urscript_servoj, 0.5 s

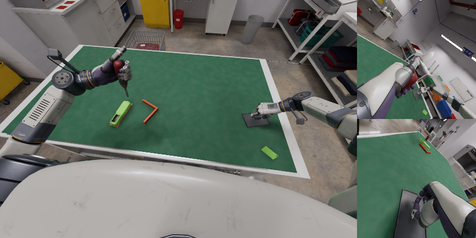R joints 69 51 -105 48 -31 68 65, 548 -399 28, 2 9 -100, 4 100 9, 0, tips 18 40 106, 19 53 108, 7 45 63, -10 43 56, -22 42 51. L joints -6 58 9 115 137 -46 20, 448 229 370, -16 -99 0, -99 16 0, 0, tips 64 -97 78, 21 -36 83, 5 -30 73, -11 -29 69, -29 -45 77. Torso joints 723. Base. Head 9 60. Camera 116 10 658, 49 7 -87, 15 -99 0
servoj([1.2098, 0.8925, -1.8333, 0.8339, -0.5494, 1.1847, 1.1332]) # right
rq_move(255) # right
set_thumb([0.018, 0.040, 0.106]) # right
set_index([0.019, 0.053, 0.108]) # right
set_middle([0.007, 0.045, 0.063]) # right
set_ring([-0.010, 0.043, 0.056]) # right
set_little([-0.022, 0.042, 0.051]) # right
servoj([-0.0981, 1.0059, 0.1487, 2.0130, 2.3890, -0.8069, 0.3537]) # left
rq_move(255) # left
set_thumb([0.064, -0.097, 0.078]) # left
set_index([0.021, -0.036, 0.083]) # left
set_middle([0.005, -0.030, 0.073]) # left
set_ring([-0.011, -0.029, 0.069]) # left
set_little([-0.029, -0.045, 0.077]) # left
set_torso([0.723])
set_base([0.000, 0.000, 0.0000])
set_head([0.1507, 1.0469])

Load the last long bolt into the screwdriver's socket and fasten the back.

servoj([1.2697, 0.9460, -1.8514, 0.9785, -0.6093, 1.1744, 1.1506]) # right
set_thumb([0.019, 0.047, 0.101]) # right
set_index([0.020, 0.046, 0.103]) # right
set_middle([0.007, 0.045, 0.062]) # right
set_ring([-0.010, 0.043, 0.057]) # right
set_little([-0.021, 0.042, 0.051]) # right
servoj([-0.0990, 1.0103, 0.1504, 2.0150, 2.3870, -0.8061, 0.3548]) # left
set_thumb([0.064, -0.096, 0.080]) # left
set_index([0.021, -0.038, 0.074]) # left
set_middle([0.005, -0.034, 0.067]) # left
set_ring([-0.011, -0.031, 0.065]) # left
set_little([-0.029, -0.044, 0.075]) # left
set_base([0.000, 0.000, -0.0001])
set_head([0.1483, 1.0463])
